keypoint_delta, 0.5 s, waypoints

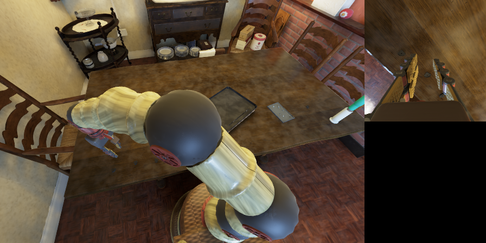R -320 654 294, 1 100 2, 39 -2 92, 33. Base. Camera 1524, 0 82 57, 100 0 0

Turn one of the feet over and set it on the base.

R466558438491500503508501494 B500500500
